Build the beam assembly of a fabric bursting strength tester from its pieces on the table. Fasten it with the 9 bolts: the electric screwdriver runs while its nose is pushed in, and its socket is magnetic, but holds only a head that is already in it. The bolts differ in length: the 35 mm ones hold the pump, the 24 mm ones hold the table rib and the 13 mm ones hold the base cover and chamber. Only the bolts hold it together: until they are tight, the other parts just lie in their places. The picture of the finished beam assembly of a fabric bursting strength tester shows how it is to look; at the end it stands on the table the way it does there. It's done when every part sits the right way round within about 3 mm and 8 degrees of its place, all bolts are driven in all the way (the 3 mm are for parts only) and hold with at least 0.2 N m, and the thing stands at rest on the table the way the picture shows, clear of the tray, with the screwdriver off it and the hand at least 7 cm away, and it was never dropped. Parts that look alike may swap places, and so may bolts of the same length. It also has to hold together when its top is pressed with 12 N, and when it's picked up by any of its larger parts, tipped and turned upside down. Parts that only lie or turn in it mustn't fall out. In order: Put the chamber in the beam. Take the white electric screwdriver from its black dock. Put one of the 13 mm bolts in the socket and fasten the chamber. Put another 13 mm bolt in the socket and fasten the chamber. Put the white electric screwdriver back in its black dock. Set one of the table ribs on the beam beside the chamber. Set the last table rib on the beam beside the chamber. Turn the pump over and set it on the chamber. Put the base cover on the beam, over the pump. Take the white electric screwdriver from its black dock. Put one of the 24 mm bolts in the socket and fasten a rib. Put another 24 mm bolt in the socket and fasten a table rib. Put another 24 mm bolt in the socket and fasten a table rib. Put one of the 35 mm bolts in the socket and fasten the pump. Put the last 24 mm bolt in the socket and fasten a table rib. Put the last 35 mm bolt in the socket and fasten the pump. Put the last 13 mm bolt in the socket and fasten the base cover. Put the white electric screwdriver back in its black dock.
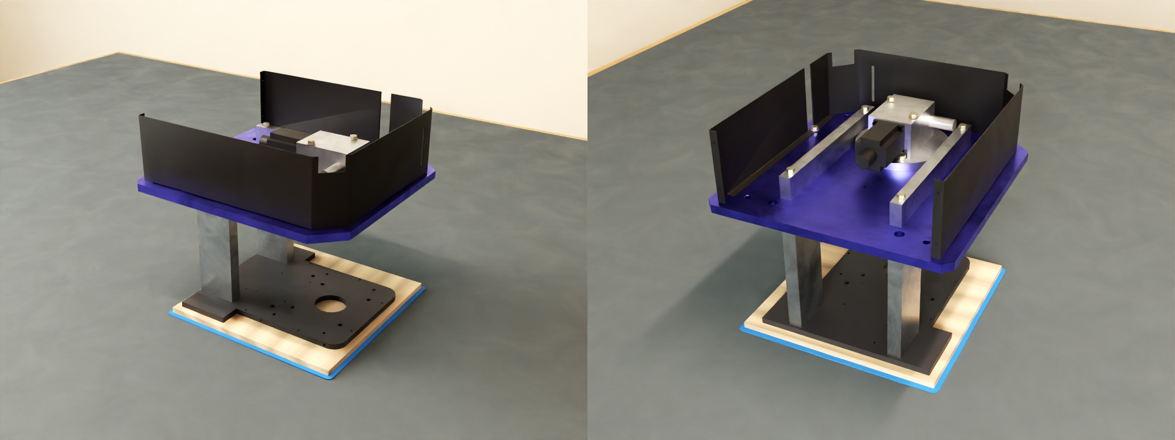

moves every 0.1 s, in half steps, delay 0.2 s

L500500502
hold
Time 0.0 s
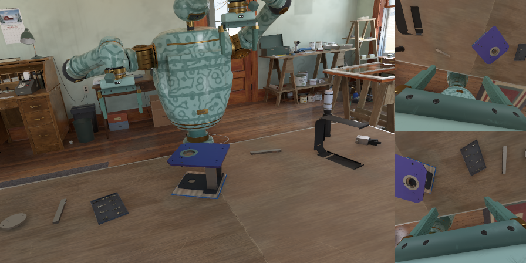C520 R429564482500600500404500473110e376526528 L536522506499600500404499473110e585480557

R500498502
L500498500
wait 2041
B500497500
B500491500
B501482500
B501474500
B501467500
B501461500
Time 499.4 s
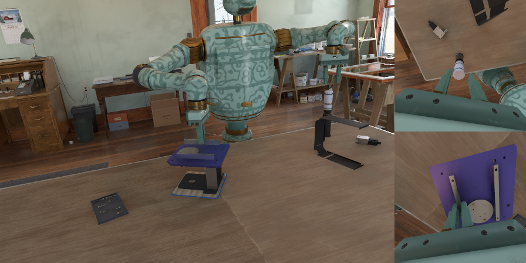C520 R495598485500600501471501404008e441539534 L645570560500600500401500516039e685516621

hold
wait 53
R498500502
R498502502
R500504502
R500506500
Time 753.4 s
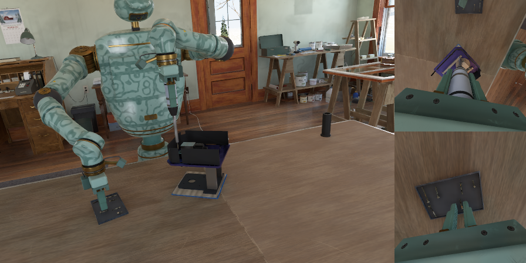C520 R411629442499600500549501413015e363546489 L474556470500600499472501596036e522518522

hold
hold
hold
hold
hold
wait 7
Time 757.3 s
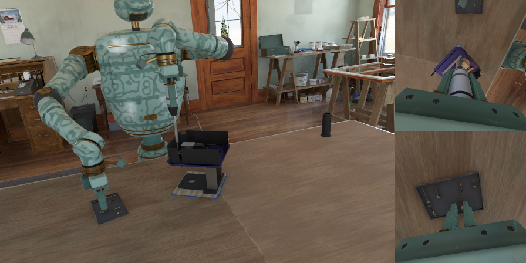C520 R411629442499600500549501413015e363546489 L474556470500600499472501596036e522518522

L500510502
L502510502
L502508500
L500508500
L498506502
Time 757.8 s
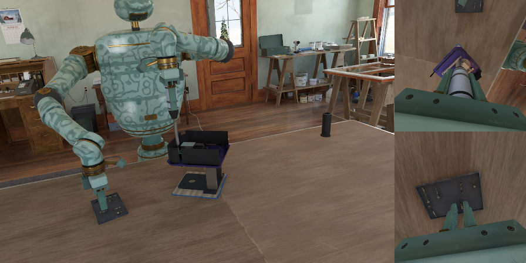C520 R411629442499600500549501413015e363546489 L474559470500600499472501596036e522520522

L498504502
L500502502
L500500502
L500500502
hold
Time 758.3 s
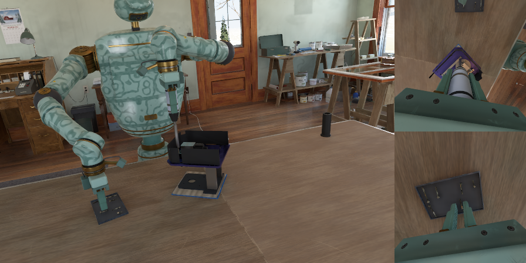C520 R411629442499600500549501413015e363546489 L474561470500600499472501596036e522522522

hold
hold
hold
hold
hold
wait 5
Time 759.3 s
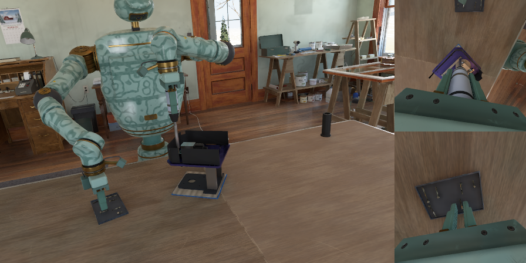C520 R411629442499600500549501413015e363546489 L474561470500600499472501596036e522522522

hold
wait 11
L500498502
L500502502e502514498
Re496496494 L502508502
L500514500
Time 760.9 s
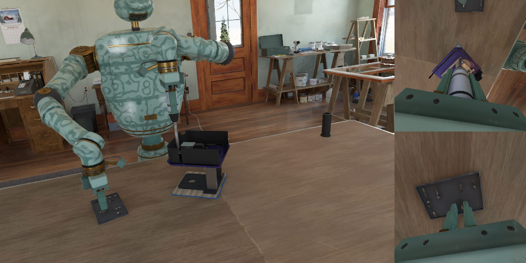C520 R411629442499600500549500413015e362547489 L474562470500600499472501596036e522523522

L500510502
L500510504
L500506500
L500510500
L500512500
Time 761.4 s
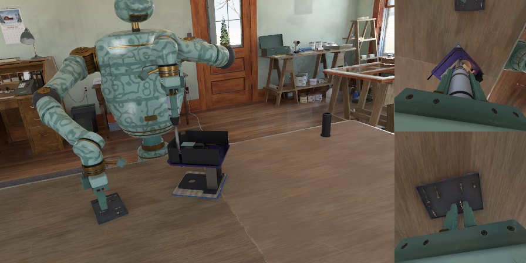C520 R411629442499600500549500413015e362546488 L474565470500600499472501596036e522526522

L500510500
hold
hold
L500508502
hold
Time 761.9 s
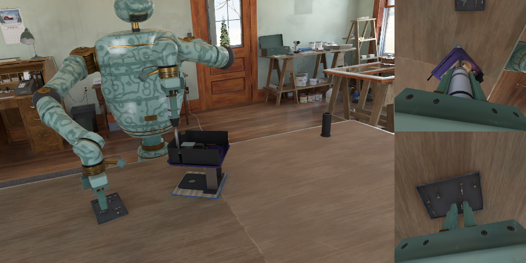C520 R411629442499600500549500413015e363546488 L474565469500600499472501596036e522526522

L500510502
hold
hold
hold
L500512502
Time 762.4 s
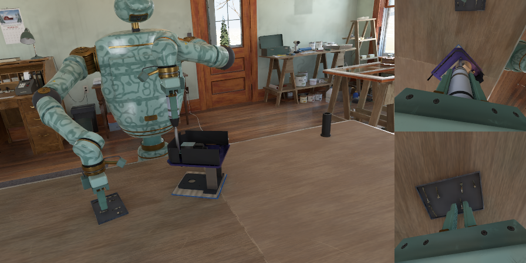C520 R411629442499600500549500413015e363546488 L474566470500600499472501596036e522526522

hold
L502512502
hold
hold
hold
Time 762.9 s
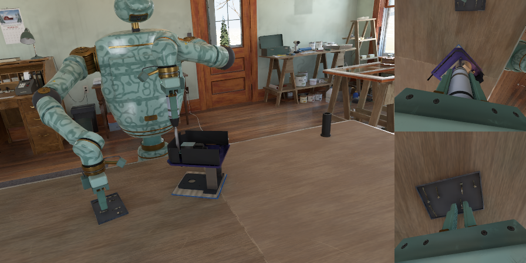C520 R411629442499600500549500413015e363546488 L474566470500600499472501596036e522526522

hold
hold
L502514502
hold
hold
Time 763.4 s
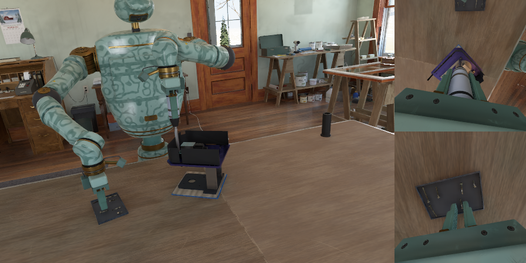C520 R411629442499600500549500413015e362546488 L474566470500600499472501596036e522526522

R500500498
L502514500
hold
hold
L502516500
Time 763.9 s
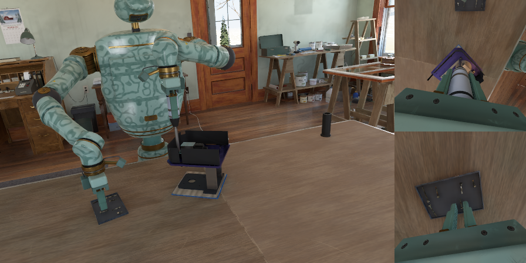C520 R411629442499600500549500413015e363546488 L474566470500600499472501596036e522526522

hold
hold
L500516502
hold
hold
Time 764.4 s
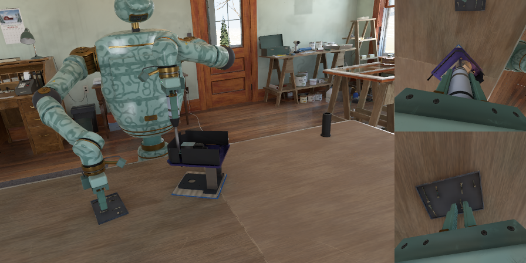C520 R411629442499600500549500413015e363546488 L474566470500600499472501596036e522526522

hold
hold
hold
L500518500
hold
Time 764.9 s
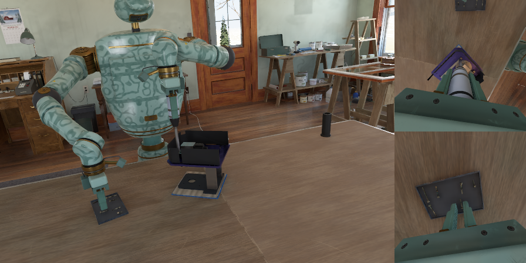C520 R411629442499600500549500413015e363546488 L474566470500600499472501596036e522526522

hold
hold
L502520502
hold
hold
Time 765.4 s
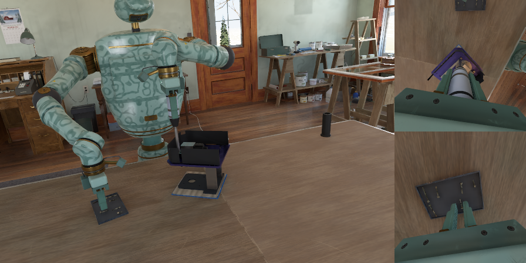C520 R411629442499600500549500413015e363546488 L474566469501600499472501596036e522526522

hold
L500520500
hold
hold
hold
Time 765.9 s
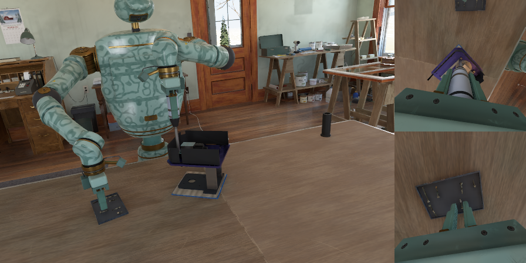C520 R411629442499600500549500413015e363546488 L474566470501600499472501596036e522526522

hold
hold
hold
hold
hold
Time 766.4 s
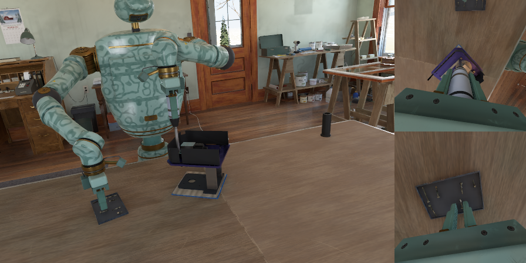C520 R411629442499600500549500413015e363546488 L474566470500600499472501596036e522526522

hold
hold
hold
hold
L500518500
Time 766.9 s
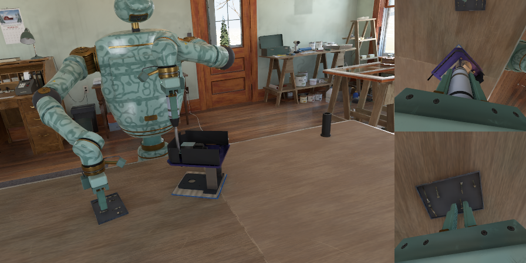C520 R411629442499600500549500413015e363546488 L474566470500600499472502596036e522526522

L500514500
L500508500
L500502500
L502498502
L500496502
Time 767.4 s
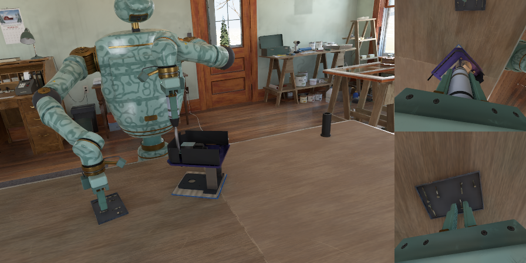C520 R411629442499600500549500413015e363546488 L474565469500600499472501596036e522526522

L500496504
L498498504
L498500504
L498500504
L498500504
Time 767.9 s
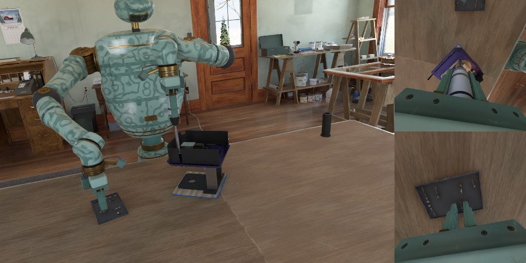C520 R411629442499600500549501413015e362546488 L474565470500600499472501596036e522525522

hold
hold
hold
hold
hold
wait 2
